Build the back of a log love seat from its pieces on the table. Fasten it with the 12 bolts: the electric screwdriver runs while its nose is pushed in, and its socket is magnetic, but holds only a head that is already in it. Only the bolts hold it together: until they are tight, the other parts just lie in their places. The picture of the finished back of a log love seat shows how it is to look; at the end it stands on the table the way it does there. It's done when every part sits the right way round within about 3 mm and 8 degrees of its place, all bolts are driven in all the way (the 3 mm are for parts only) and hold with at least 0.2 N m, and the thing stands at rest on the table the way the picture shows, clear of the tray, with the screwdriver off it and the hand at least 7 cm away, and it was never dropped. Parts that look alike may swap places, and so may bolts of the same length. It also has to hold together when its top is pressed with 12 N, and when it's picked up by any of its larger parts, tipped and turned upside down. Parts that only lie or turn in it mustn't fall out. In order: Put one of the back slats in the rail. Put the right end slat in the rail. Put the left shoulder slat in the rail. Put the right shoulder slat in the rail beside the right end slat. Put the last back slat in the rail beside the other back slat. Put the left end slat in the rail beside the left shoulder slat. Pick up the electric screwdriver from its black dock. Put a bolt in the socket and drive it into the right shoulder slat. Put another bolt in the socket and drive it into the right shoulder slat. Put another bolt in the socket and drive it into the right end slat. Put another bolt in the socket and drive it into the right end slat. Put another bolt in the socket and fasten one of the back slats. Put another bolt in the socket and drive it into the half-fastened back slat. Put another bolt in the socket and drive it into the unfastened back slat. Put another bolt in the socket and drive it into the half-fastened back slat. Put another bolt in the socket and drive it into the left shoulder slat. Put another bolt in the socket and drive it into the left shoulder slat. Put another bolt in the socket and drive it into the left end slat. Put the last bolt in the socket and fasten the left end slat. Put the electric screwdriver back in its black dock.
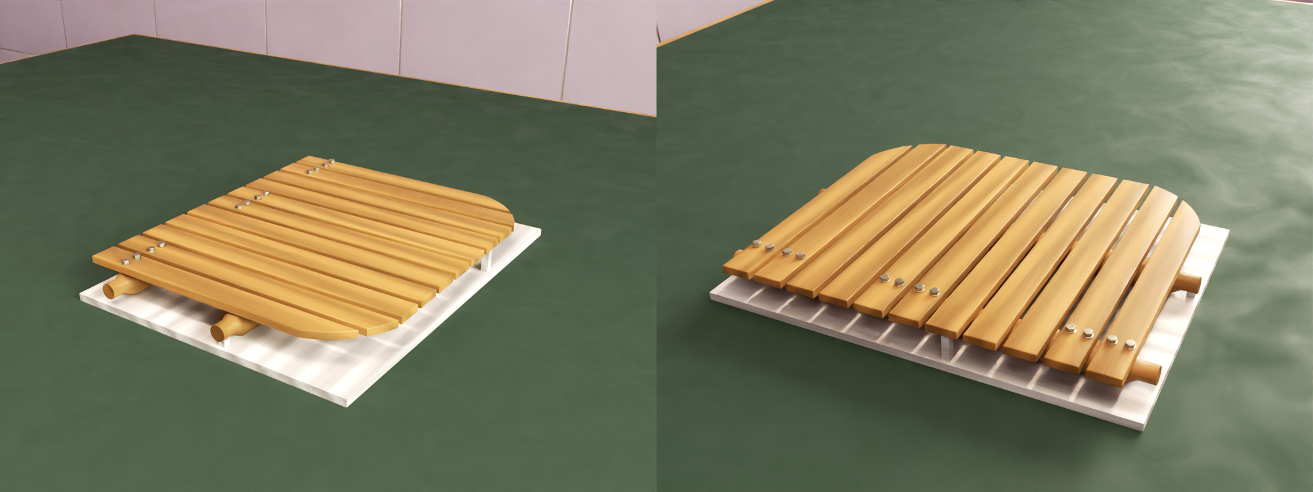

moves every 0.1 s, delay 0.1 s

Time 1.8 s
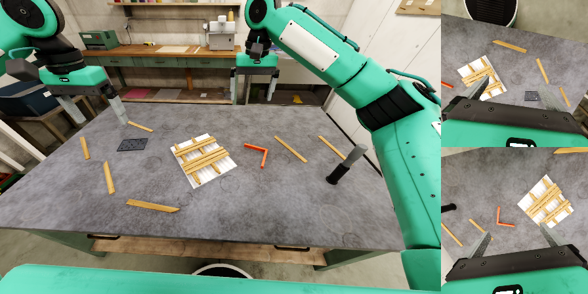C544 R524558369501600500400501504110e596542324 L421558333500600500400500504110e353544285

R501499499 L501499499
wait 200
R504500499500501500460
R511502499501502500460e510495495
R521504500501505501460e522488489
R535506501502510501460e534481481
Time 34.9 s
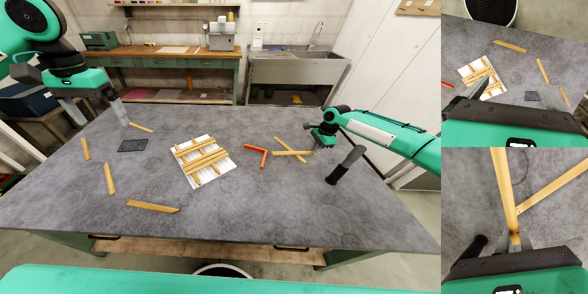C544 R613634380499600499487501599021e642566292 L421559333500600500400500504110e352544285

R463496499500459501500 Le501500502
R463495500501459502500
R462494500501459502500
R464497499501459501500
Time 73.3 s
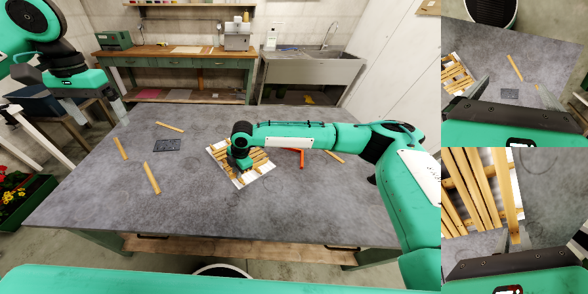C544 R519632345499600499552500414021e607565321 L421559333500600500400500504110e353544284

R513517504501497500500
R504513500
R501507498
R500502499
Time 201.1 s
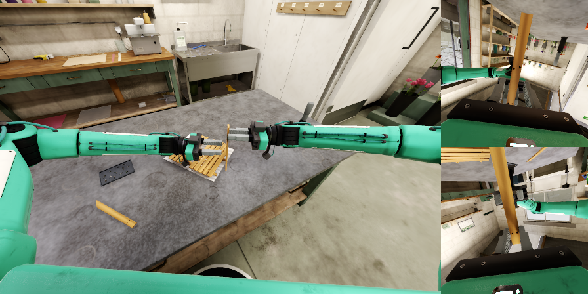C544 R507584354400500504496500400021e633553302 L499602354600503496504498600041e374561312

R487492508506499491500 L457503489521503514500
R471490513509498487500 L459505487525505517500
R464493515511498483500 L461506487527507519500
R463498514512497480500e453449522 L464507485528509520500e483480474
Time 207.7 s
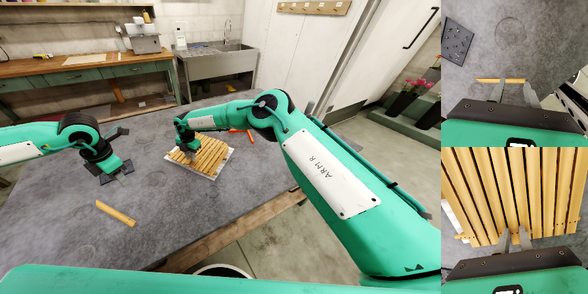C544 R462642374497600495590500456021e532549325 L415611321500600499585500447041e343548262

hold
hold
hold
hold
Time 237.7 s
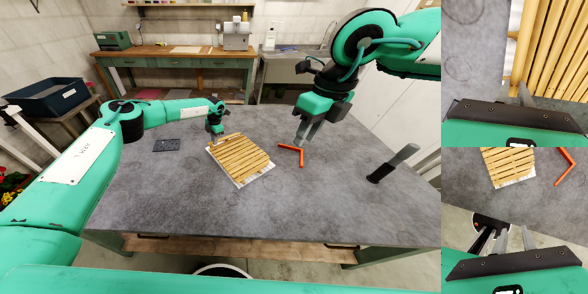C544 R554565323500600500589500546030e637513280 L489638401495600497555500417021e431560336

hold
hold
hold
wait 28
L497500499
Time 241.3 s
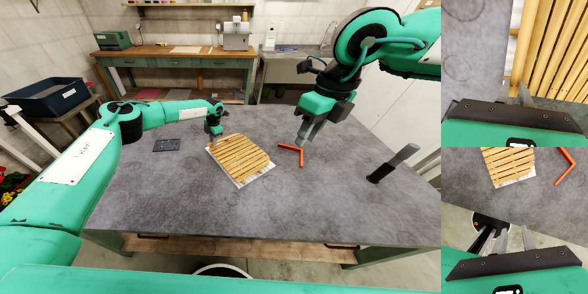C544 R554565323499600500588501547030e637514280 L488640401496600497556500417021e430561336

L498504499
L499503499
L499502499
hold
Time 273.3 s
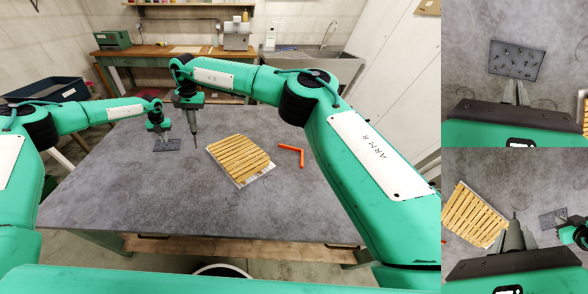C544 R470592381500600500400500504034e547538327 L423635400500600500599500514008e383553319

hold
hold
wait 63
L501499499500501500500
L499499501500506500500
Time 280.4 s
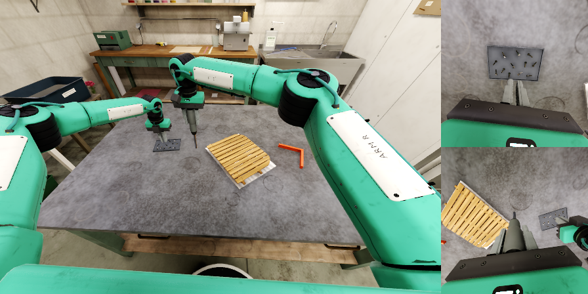C544 R469592381500600500400500504034e547538327 L422636401500600500600500492008e384555319

L497502506501550501500
L497502505500552501500
L497502505500552502500
L498503505501552502500e508505505
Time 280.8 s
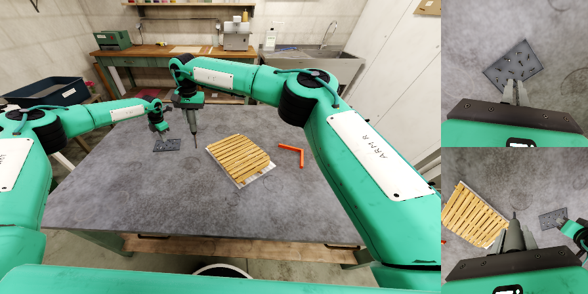C544 R469592381500600500400500504034e547538327 L420637404499600501570501429008e385558320

Re496500499 L498503505501552502500
L497502505500552502500
L498502505499552502500
L498505505499551502500
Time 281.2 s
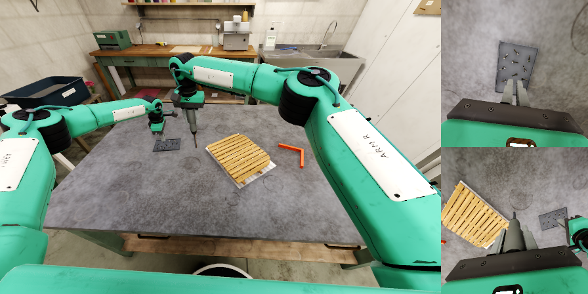C544 R470592381500600501400500504034e547537326 L419639407498600503501503400008e387559321

L498505505500549502500
L498505504500543502500
L498507502500534502500
L499508500500520501500
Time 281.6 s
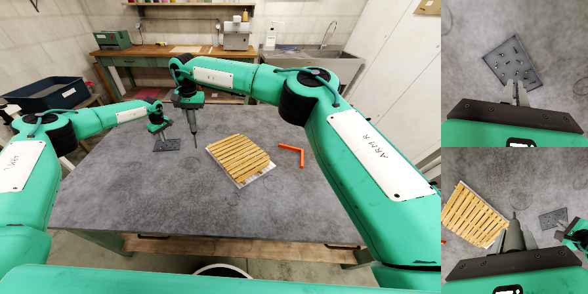C544 R469592381500600500400500504034e547537327 L417642410497600504436501423008e389562322

L500509499
L501506499
hold
hold
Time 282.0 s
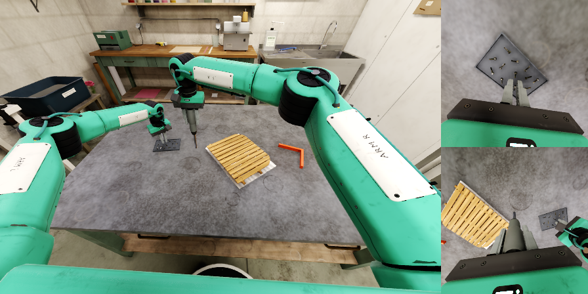C544 R469592381500600500400500504034e547537327 L417646410497600504424500435008e389564322

hold
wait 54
L502501497500499501500
L504505495500497501500
L504508495500496500500
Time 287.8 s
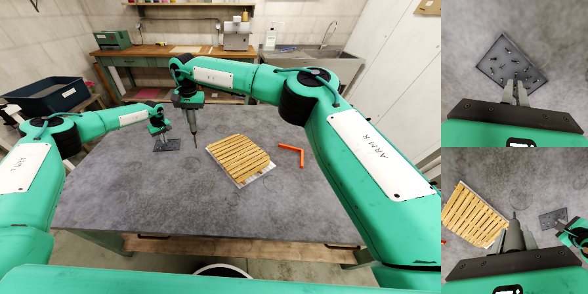C544 R469592381500600500400500504034e547537327 L417646410496600504425500434008e390565322

L502508496500497500500
L501506498500498500500
L501503498
L501501499
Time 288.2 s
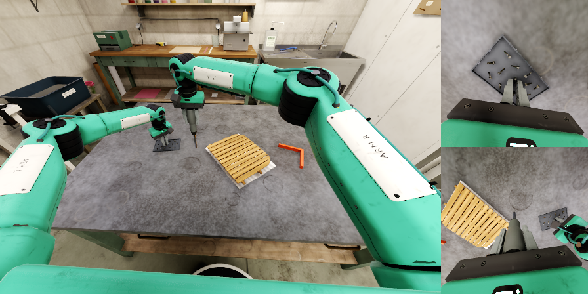C544 R469592381500600500400500504034e547537327 L418650409496600504427500431008e390566323

hold
hold
L500501499500500500492
hold
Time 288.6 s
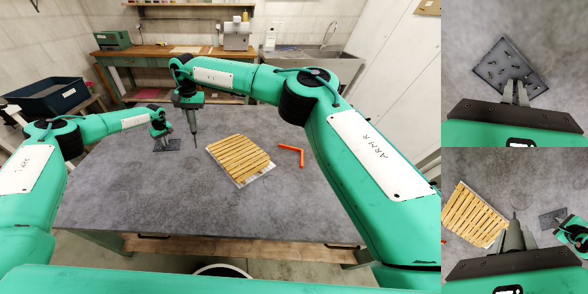C544 R469592381500600500400500504034e547537327 L418650409496600504427500431008e390566323

hold
L501501498
hold
hold
hold
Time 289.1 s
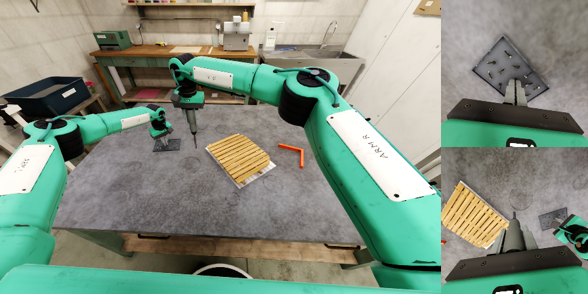C544 R469592381500600500400500504034e547537327 L418650409496600504427500431002e390566323

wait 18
L501499498
L502493497
L506487495500499497500
L517485488500495491500
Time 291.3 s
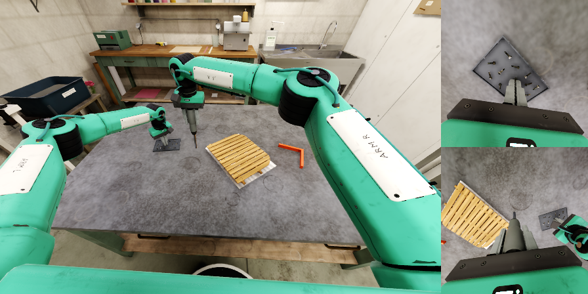C544 R469592381500600500400500504034e547537326 L419648408497600504427500431002e389566322

L527488481499491484500
L533492479497489478500
L534495480495488475500
L534497481494487473500e486517488
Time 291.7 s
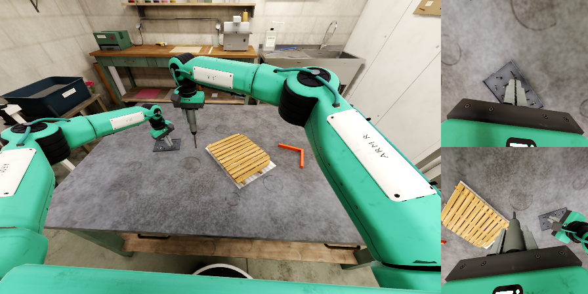C544 R469592381500600500400500504034e547537327 L430644402521598503439515422002e382566318

L534496481493486472500
L533494481491487472500
L532494481489488472500
L531495482488488472500
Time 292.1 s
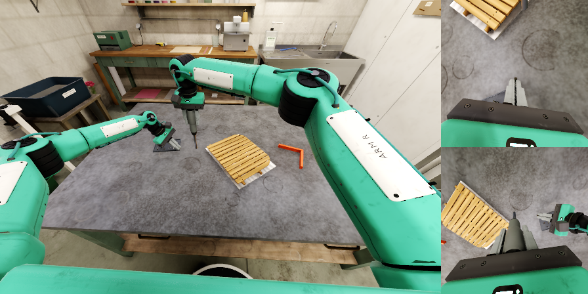C544 R470593381500600500400500504034e547537327 L444643394557582500464525410002e376574312

L531496482487489472500
L531495482487491472500
L531493481486492473500
L531492480486494474500e503530492
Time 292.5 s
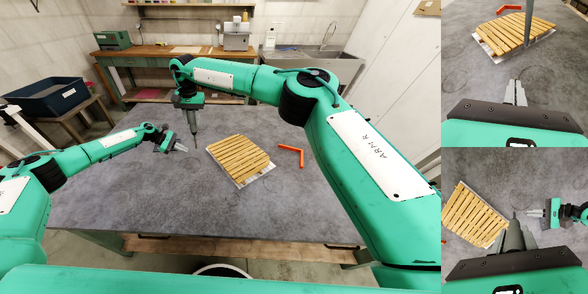C544 R470593381500600500400500504034e547537327 L457642387585553498486517402002e373586307

L529492480487495477500
L526492481489497481500
L521492484492499486500
L515493489495500492500
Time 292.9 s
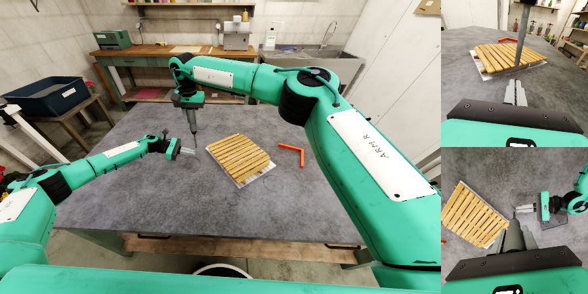C544 R470592381500600500400500504034e547537327 L468638380597524496496502400002e374596302

L509493494498500497500
L504495497
hold
hold
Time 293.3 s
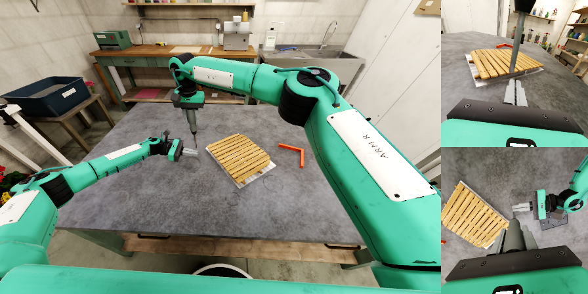C544 R470592381500600500400500504034e547537327 L471636378598519496496499400002e374598302

L501499499
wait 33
L500496502
L499494505
L499491507
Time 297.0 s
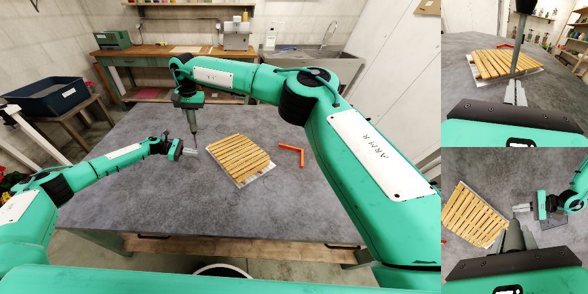C544 R470592381500600500400500504034e547537327 L471635379598520496496500400002e374598302

L499491506
L500491504
L500493501
L500495499
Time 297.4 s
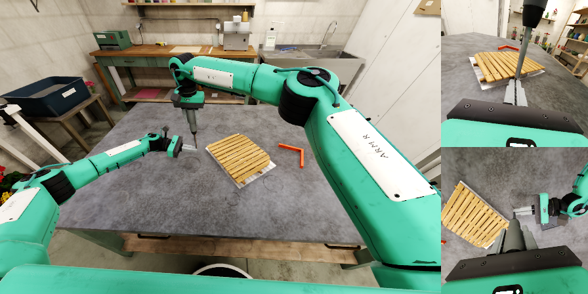C544 R470592381500600500400500504034e547537327 L470632381598520496496499400002e375597303

L500496499
hold
hold
hold
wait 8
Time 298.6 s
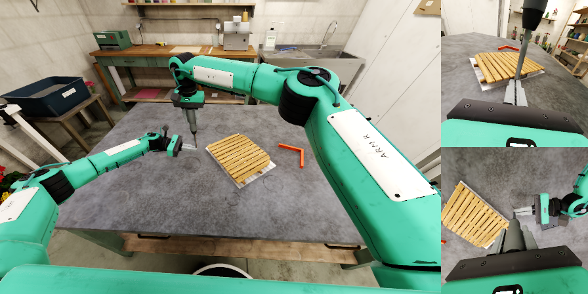C544 R470591381500600501400500504034e547537327 L470631381598520496496499400002e375596303

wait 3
L501499499
L501500499
L500501498
L500500497
L500498497
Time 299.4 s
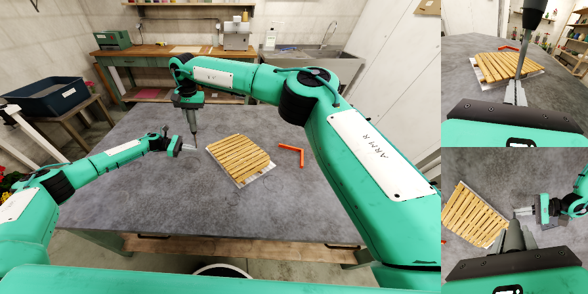C544 R470592381500600500400500504034e547537327 L470632381598519496496500400002e375596303

L501497498
L501496499
hold
R501499498500512500500
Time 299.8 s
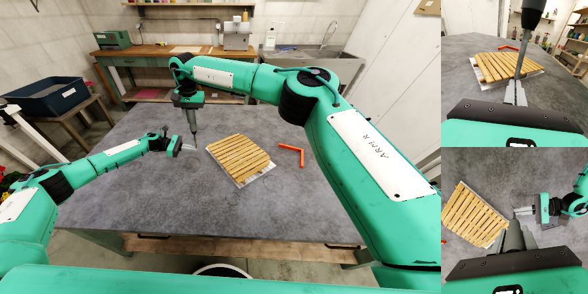C544 R470591381500600500400500504034e547537327 L470631381598520496496499400002e374596303

R501500498500531500500 L500498498500500499500
R501500498500545500500 L501497498
R502499499500552500500 L502497498
R502499499501554500500
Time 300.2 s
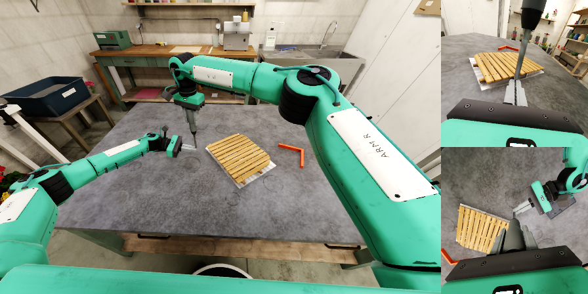C544 R470591381500600500414500550034e547536326 L470631381598519496496499400002e374596303

R501500499501554500500e494495498 L502498500
R501500499500554500500 L501498500
R500499498500554500500 L499497500
R501499498500555500500 L499497499
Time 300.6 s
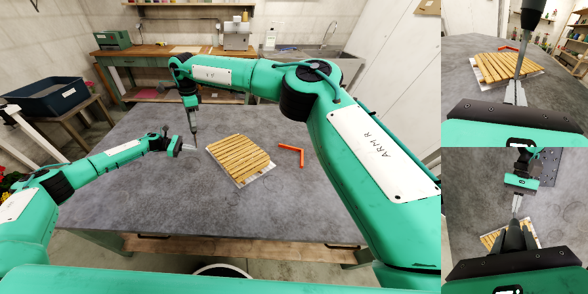C544 R470592381500600500475500597034e545533325 L470631381598519496496499400002e374596303

R501499498500555500500 L500497498
R502499498500530500500 L501497498
R501498499500492499500
R502498499500477499500 L501498499
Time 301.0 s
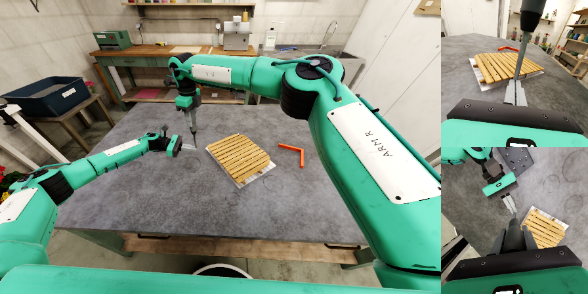C544 R470592381500600500529500596034e545532325 L470631381598519496496499400001e374596303

R502499499500486500500
hold
hold
hold
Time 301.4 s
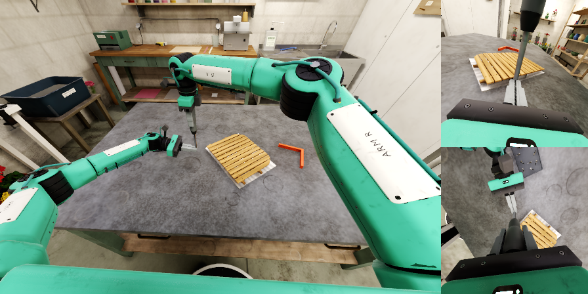C544 R470592381500600500511500599034e545533325 L470631381598519496496499400002e374596303

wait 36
L501499499500500500514
L501499499500500500508
hold
hold
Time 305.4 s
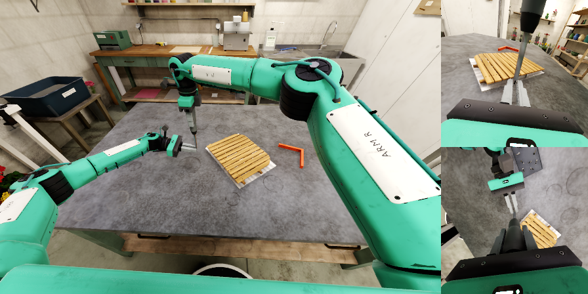C544 R470592381500600500511500599034e545533325 L470631381598519496496499400010e374596303

R502496498 L498499499
R507491497 L492500499
R516488494 L484503501498499503500
R530491486e533485500 L478506505490497510500e496483504
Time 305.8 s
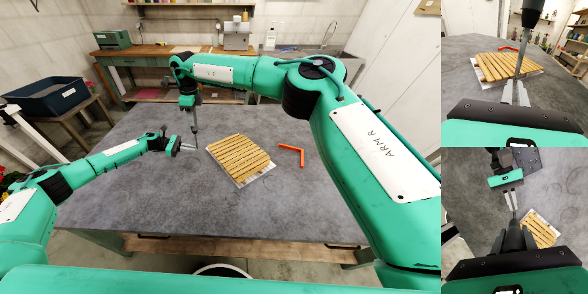C544 R471590380500600500511500599034e546532325 L468631381598519496496499400010e374596302

R541496478 L475507510481495518500
R550501472500500500500 L476506513475492523500
R551505469 L480506513473489526500
R551507469 L480505514473485528500
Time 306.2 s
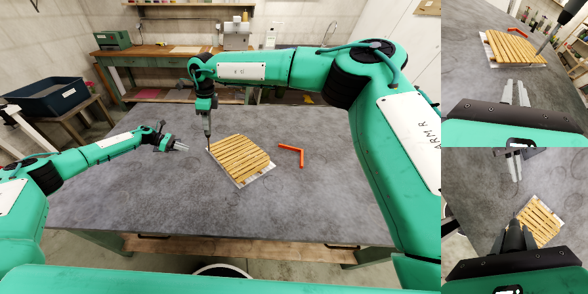C544 R489590372500600501511499599034e566525325 L457635385590543495509470405010e372586305

R550508470 L480504513475483528500
R551509470 L480504513476480528500
R549510471e548499484 L480504513478477529500
R542512474 L480504513480475529500e521463520
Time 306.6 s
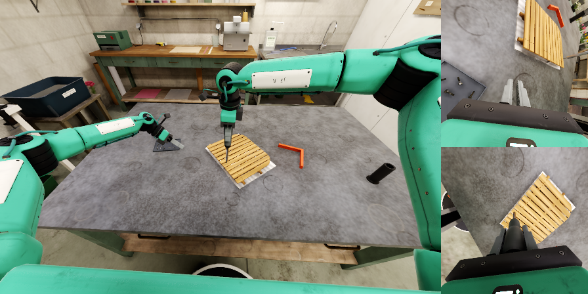C544 R510594360500600501511499599034e590523320 L448638391568573494548450428010e374571311

R532513479e529504490 L480503513483474528500
R518512488 L479501515486472528500e529469520
R508509495 L479501516489471529500
R502507497 L478505515491471527500
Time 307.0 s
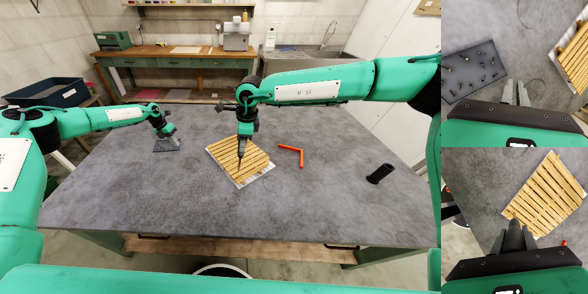C544 R520601353500600500511500599034e603525316 L439640398536593495588465467010e383557319

L479505516494473525500e533494517
Re499504500 L480506515497477521500
L485509511499483516500e522512511
Re499505500 L491512505500491509500
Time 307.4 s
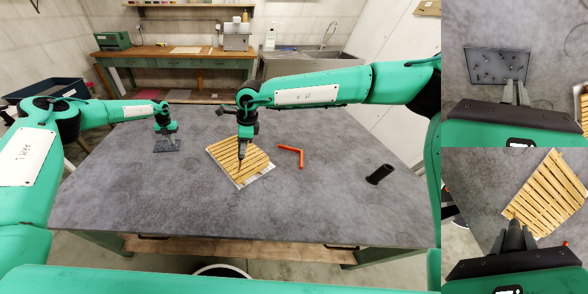C544 R521602353500600500511500599034e603524316 L429643405505600494600495504010e395552326

L497509501
L499508498
L501499499
hold
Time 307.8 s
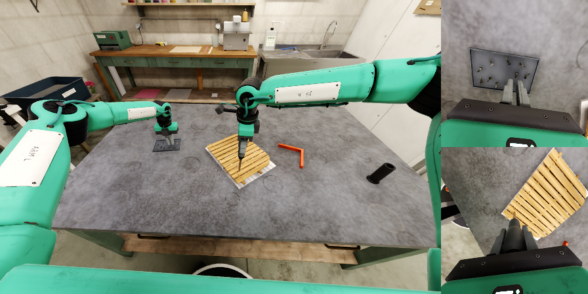C544 R521601353500600500511500599034e604525315 L428646406501600494600500509010e397556327

hold
hold
L500499499500499500500
hold
hold
